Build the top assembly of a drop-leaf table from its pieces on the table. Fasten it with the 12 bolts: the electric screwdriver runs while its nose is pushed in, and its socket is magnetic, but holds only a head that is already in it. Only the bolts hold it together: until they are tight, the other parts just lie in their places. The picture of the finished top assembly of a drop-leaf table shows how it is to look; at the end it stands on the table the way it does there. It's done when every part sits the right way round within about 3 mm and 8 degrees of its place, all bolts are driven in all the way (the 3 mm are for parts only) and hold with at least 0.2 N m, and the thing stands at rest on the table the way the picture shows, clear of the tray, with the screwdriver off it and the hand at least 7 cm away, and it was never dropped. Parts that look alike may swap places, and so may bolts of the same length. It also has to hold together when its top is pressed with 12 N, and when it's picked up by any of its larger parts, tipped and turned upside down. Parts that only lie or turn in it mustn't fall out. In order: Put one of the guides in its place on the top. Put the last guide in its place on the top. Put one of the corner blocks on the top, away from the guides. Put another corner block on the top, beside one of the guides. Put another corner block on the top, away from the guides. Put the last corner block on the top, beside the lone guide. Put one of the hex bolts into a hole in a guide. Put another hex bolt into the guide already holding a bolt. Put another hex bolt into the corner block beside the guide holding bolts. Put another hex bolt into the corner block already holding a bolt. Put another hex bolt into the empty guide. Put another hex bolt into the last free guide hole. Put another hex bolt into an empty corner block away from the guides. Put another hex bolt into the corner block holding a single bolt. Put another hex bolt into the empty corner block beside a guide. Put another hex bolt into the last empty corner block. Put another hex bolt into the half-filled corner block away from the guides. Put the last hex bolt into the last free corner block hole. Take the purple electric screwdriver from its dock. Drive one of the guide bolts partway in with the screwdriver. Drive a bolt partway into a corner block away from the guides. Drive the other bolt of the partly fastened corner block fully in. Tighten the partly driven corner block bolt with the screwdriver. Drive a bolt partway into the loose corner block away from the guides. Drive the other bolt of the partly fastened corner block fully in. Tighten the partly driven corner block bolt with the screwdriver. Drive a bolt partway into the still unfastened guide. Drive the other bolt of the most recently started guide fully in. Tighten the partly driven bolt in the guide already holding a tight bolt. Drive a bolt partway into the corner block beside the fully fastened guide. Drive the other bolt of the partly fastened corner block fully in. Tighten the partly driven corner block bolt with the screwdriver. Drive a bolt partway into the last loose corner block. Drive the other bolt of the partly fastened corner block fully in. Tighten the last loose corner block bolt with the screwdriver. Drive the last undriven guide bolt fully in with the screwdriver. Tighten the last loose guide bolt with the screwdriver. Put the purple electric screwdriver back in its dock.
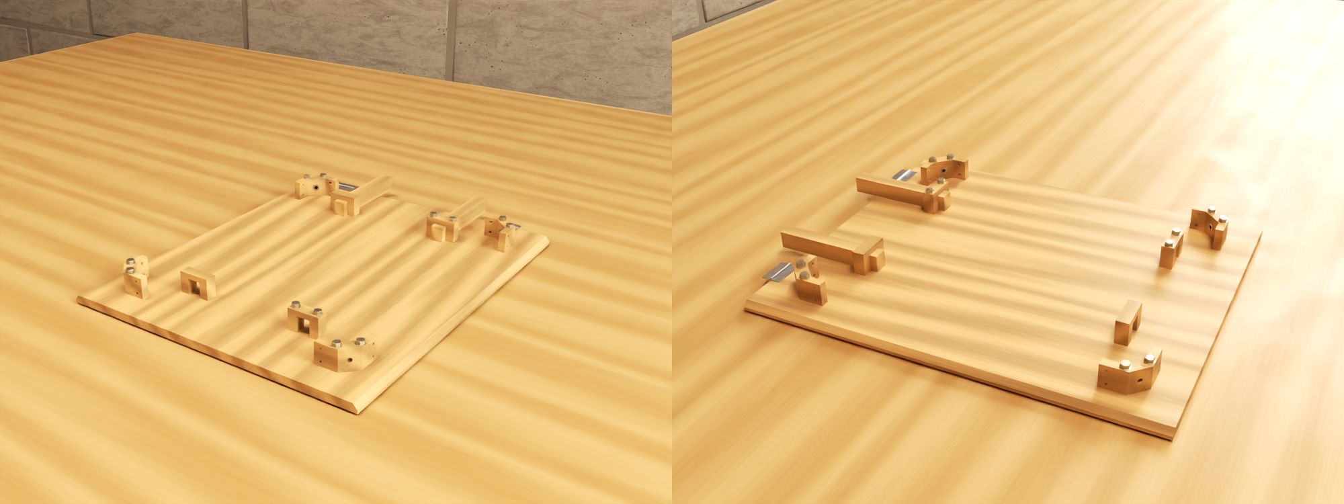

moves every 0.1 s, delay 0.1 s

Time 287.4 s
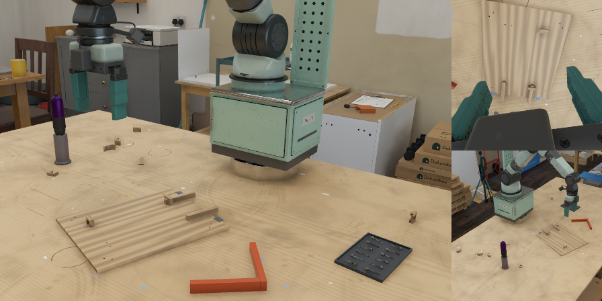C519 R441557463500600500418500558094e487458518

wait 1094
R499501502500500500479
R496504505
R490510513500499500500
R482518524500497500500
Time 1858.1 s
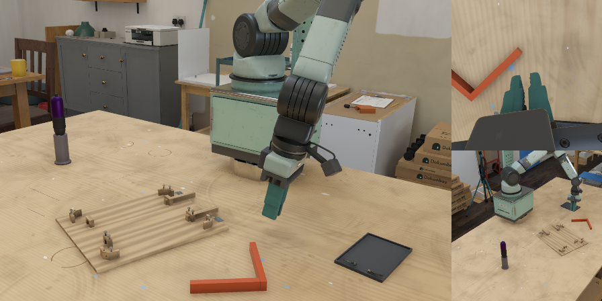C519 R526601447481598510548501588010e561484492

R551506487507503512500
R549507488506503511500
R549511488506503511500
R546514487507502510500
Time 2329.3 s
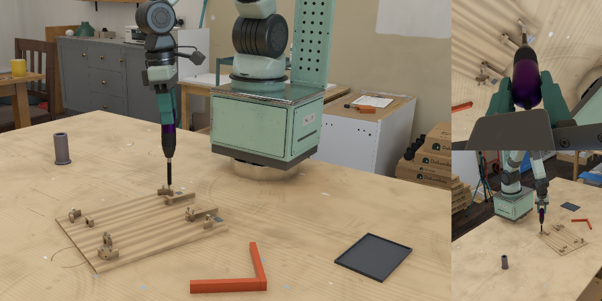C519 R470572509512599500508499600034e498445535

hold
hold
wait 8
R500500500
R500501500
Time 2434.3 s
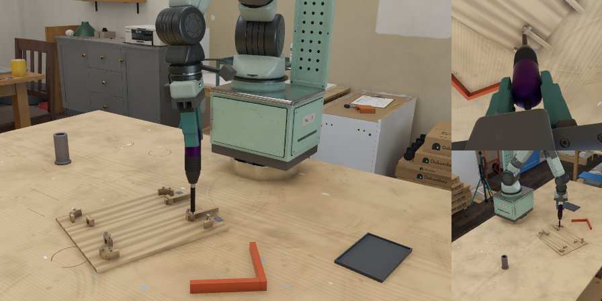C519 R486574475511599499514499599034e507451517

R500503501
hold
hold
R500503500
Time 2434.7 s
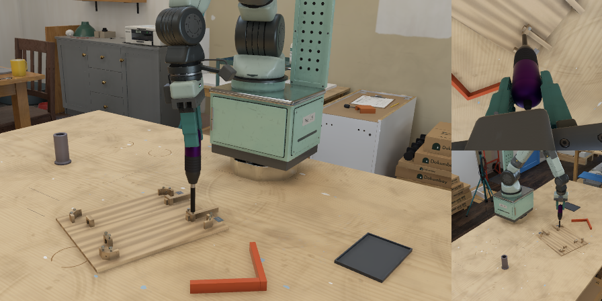C519 R486575475511599499514500599034e507451517

hold
hold
hold
hold
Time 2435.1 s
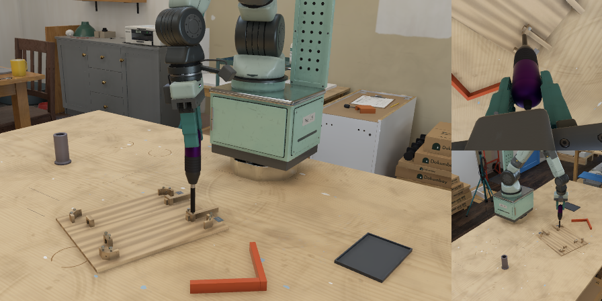C519 R486575475511599499514500599034e507451517

R500503500
hold
hold
hold
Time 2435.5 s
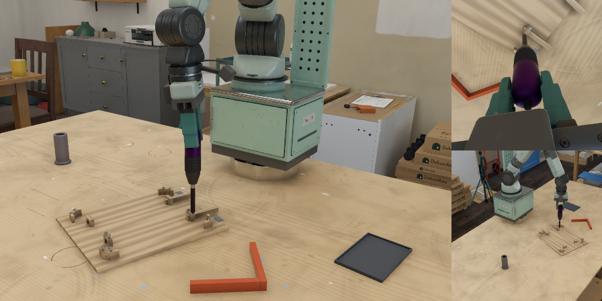C519 R486575475511599499514499599034e507451517

hold
hold
hold
hold
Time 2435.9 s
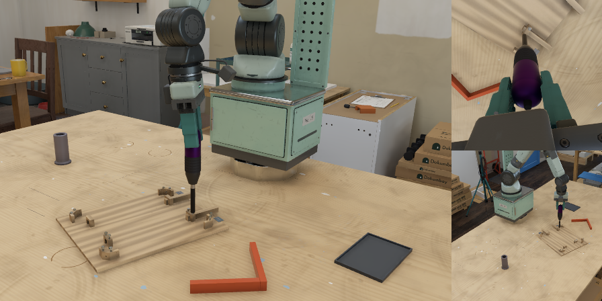C519 R486575475511599499514499599034e507451517

hold
R500503501
hold
R500503500
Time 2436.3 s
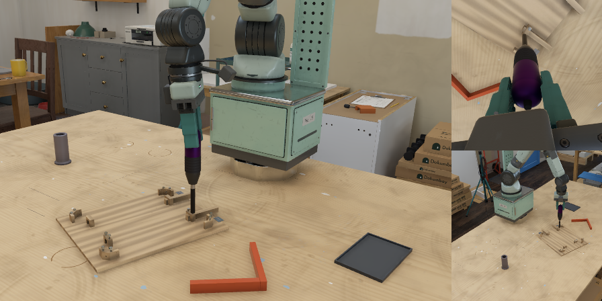C519 R486575475511599499514500599034e507452517

R500503500
hold
hold
hold
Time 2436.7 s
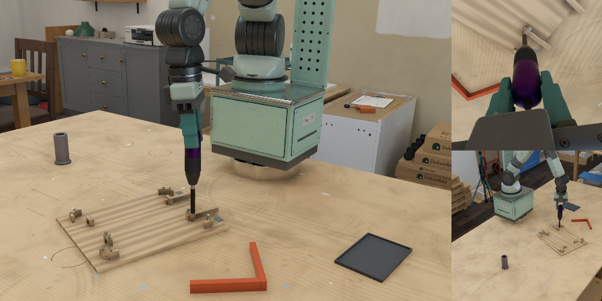C519 R486575475511599499514500599034e507452517

R500503500
hold
hold
R500503501
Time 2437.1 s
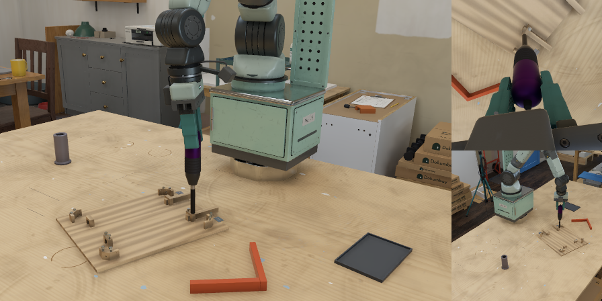C519 R486575475511599499514499599034e507452517

hold
R500503500
R501503500
hold
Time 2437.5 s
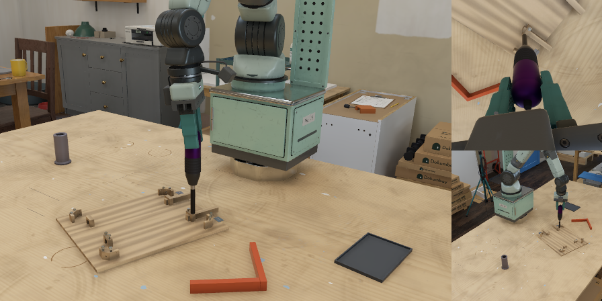C519 R486575475511599499514500599034e506452517

hold
R500503500
hold
hold
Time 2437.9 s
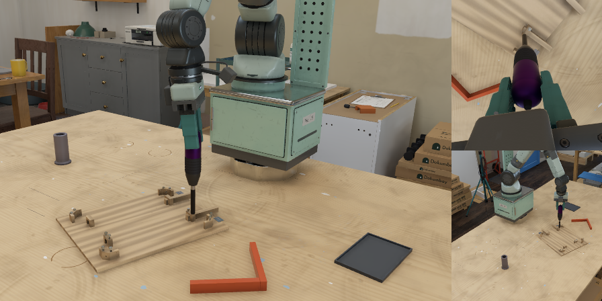C519 R486576475511599499514500599034e507452516

R500503501
hold
hold
R500503500
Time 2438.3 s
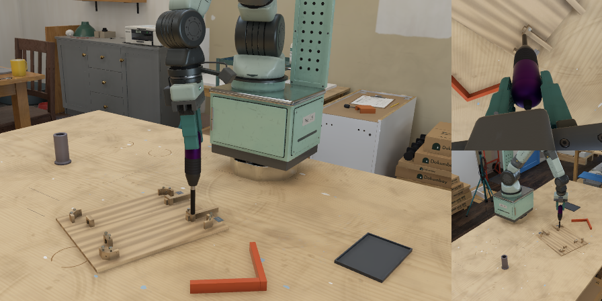C519 R486576475511599499514500599034e506452516

hold
R500504500
hold
hold
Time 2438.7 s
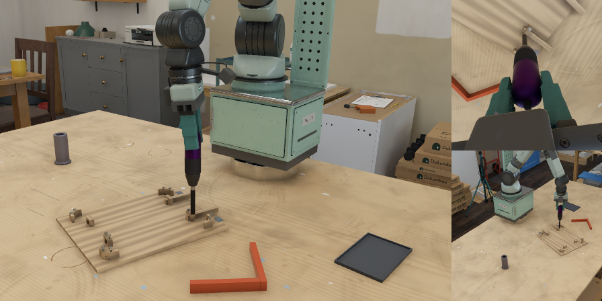C519 R486576475511599499514499599034e506452516

hold
hold
hold
hold
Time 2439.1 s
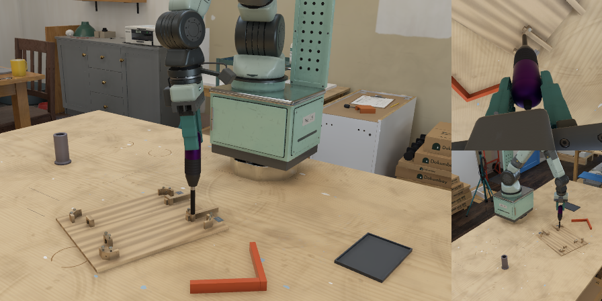C519 R486576475511599499514499599034e506452516

hold
hold
hold
hold
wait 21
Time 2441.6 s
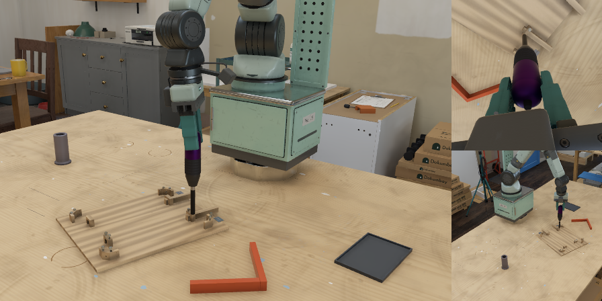C519 R486576475511599499514499599034e506452516

hold
R501502499
R501500497502500501500
R501498493505500501500
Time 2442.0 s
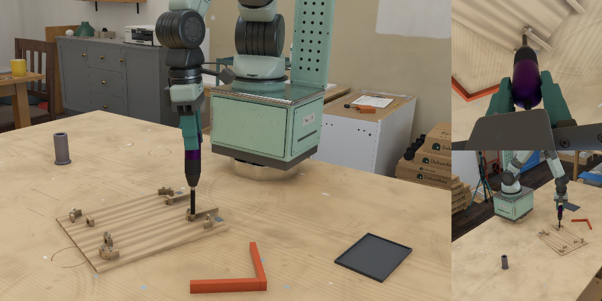C519 R486576475511599499514499599034e506452516

R501500490507500501500
R502502487509500501500
R502503485510500502500
R502504484511500502500
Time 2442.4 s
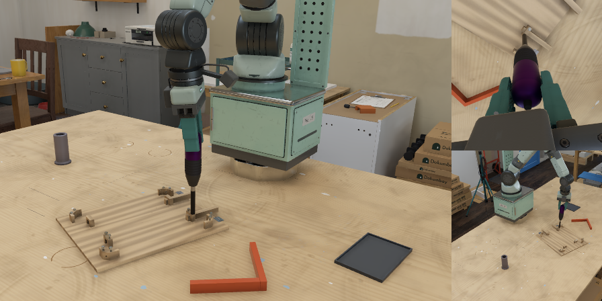C519 R486575471510599509514489598034e510455510

R502504483511500502500
R502505483511500502500
R503505483511500502500
R502505484511500502500
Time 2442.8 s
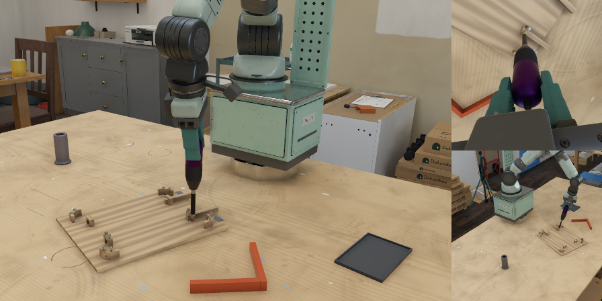C519 R487577465508596526514473595034e513464500

R502505485510500501500
R501504487508500501500
R501503490506500501500
R501501493504500501500
